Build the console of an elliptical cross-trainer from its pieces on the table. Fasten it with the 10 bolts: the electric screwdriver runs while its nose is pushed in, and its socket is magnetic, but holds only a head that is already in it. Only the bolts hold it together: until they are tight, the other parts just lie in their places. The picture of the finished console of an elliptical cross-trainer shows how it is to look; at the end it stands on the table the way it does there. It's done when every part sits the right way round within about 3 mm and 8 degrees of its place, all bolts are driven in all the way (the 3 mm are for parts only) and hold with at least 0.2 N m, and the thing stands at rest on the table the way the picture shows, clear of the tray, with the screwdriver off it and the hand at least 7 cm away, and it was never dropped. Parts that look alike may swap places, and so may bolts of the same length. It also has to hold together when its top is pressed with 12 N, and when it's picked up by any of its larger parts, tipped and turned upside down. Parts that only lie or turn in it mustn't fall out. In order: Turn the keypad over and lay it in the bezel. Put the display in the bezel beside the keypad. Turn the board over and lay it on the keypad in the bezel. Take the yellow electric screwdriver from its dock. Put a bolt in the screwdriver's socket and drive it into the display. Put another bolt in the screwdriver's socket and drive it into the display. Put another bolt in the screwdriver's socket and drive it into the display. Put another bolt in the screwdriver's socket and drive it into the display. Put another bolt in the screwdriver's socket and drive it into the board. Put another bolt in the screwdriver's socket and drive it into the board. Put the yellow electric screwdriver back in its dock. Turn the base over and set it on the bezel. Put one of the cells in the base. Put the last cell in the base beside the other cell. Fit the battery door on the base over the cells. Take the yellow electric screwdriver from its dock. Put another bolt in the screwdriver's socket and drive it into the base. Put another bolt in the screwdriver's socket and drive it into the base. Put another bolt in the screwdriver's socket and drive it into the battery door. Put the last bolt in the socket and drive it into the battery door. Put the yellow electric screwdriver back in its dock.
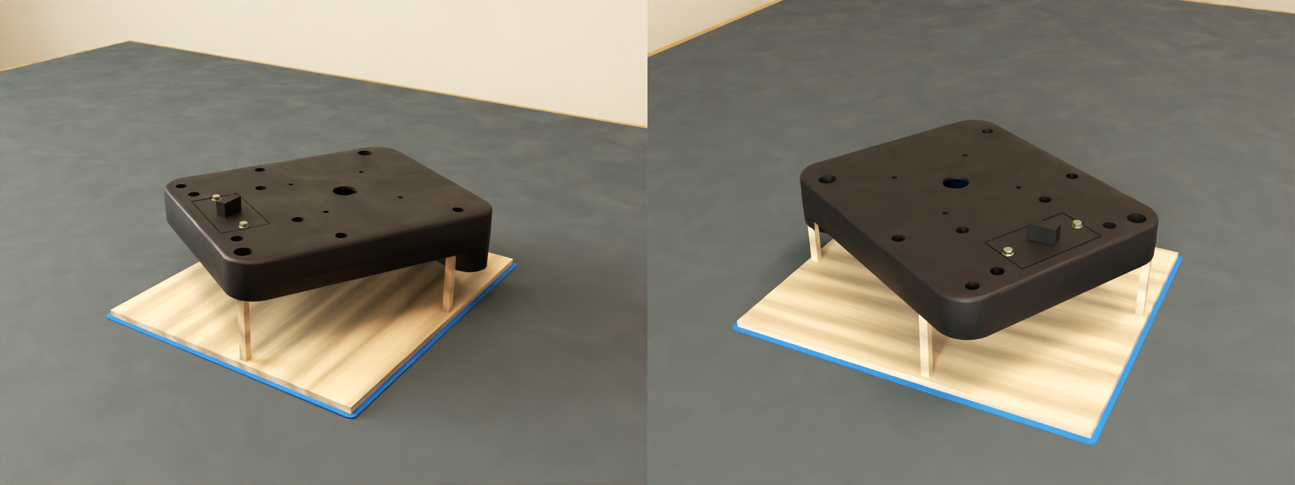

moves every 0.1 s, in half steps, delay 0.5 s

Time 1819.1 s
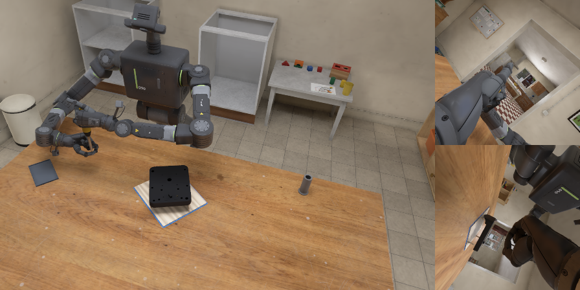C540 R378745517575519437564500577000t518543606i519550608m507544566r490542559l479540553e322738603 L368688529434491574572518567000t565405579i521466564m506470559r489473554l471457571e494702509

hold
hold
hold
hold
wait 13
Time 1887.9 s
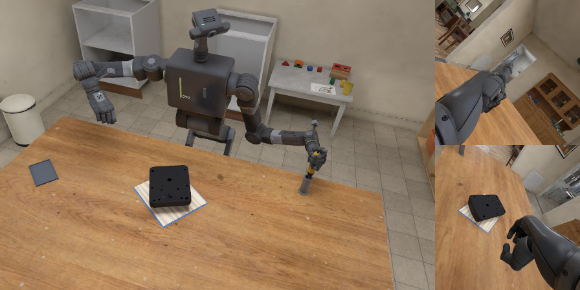C540 R398707526500600500569500428004t518533606i518560608m507543575r490540566l479539559e353693604 L605723499427492433432517572000t565405579i521466565m506470559r489474554l471457572e565761591

hold
hold
hold
hold
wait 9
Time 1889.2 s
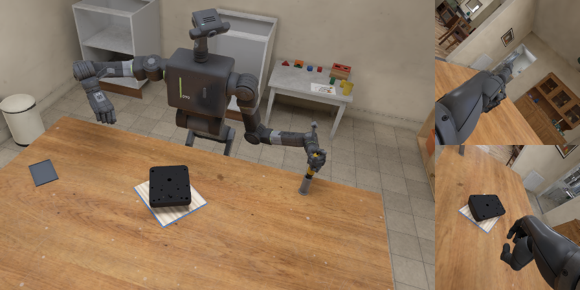C540 R398707526500600500569500428004t518533606i518560608m507543575r490540566l479539559e353693604 L605724499427492433432517572000t565405579i521466565m506470559r489474554l471457572e564762591

hold
L498502499
L498506499
L498510499
L499510497
L499510497
L499510497
L501512498
L501512498
L501510498
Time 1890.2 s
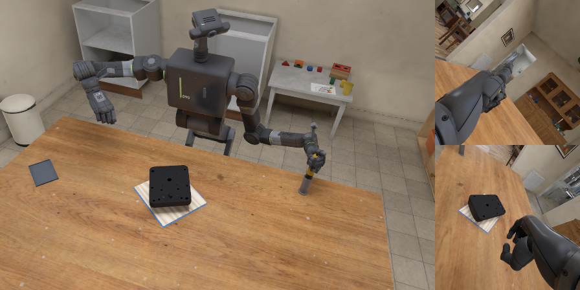C540 R398707526500600500569500428004t518533606i518560608m507543575r490540566l479539559e353693604 L605726499427492432432517571000t565405579i521466565m506470559r489474554l471457572e563762591

L502498497
hold
hold
hold
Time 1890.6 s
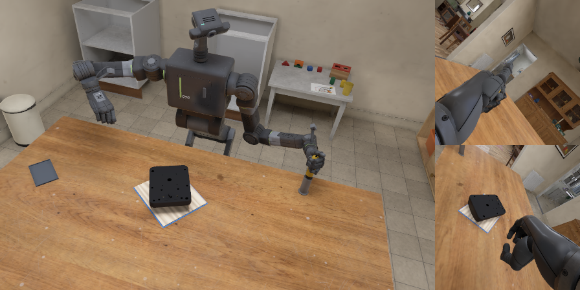C540 R398707526500600500569500428004t518533606i518560608m507543575r490540566l479539559e353693604 L604728499427492432432517571000t565405579i522466565m506470559r489474554l471457572e563762591

L501500498
hold
hold
hold
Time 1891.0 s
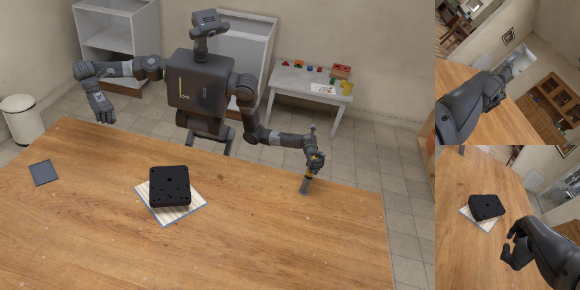C540 R398707526500600500569500428004t518533606i518560608m507543575r490540566l479539559e353693604 L605727499427492432432517571000t565405579i522466565m506470559r489474554l471457572e563762591

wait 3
L501500498500500500500m500498497r500498497
Li500495513m500495515r500495515l500498503
Li500477532m499478539r500480537l499488513
Li501461534m499453546r498454547l498479517
Li502459524m498453533r497452534l498481513
L499500497i501476509m499468514r498467513l498489506
Li501489503m501486504r500488502l499493502
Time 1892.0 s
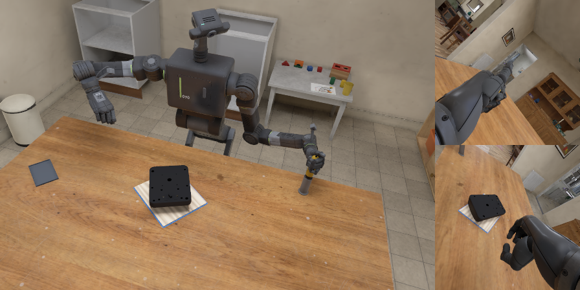C540 R398707526500600500569500428004t518533606i518560608m507543575r490540566l479539559e353693604 L605727499427492432432517571000t565405579i521466568m506470562r489474558l471457573e563762591

Lr500497500l499496501
hold
hold
hold
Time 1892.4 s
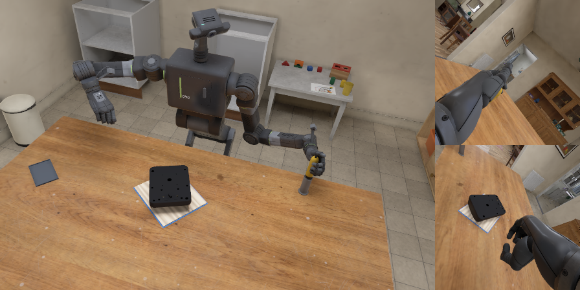C540 R398707526500600500569500428004t518533606i518560608m507543575r490540566l479539559e353693604 L605728499427492432432517571000t564404579i523423604m504421610r487425605l469435590e563762591

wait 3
L502498501
L508496510
L514488516
L513460513
L506430506
L501404498
